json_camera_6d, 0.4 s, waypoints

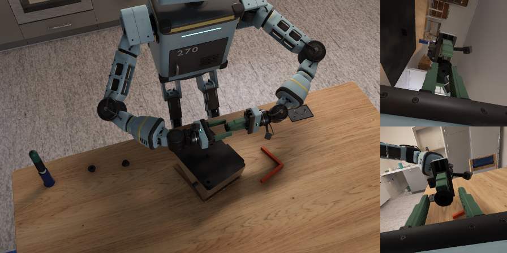R 143 5 1649, 95 -25 17, 30 75 -60, 56. L 160 0 1650, -95 25 -17, -3 -62 -79, 22. Base. Camera 2300, -2 -62 -79
{"right": {"position": [0.143, 0.005, 1.649], "rotation": [-0.021, -0.619, -0.785, 0.299, 0.746, -0.595], "gripper": 0.056}, "left": {"position": [0.160, 0.000, 1.650], "rotation": [0.302, 0.745, -0.595, -0.027, -0.617, -0.786], "gripper": 0.022}, "base": [0.000, 0.000, 0.000]}

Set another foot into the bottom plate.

{"right": {"position": [0.144, 0.005, 1.649], "rotation": [-0.020, -0.619, -0.785, 0.299, 0.745, -0.596], "gripper": 0.016}, "left": {"position": [0.160, 0.000, 1.650], "rotation": [0.302, 0.744, -0.595, -0.026, -0.618, -0.786], "gripper": 0.000}, "base": [0.000, 0.000, 0.000]}
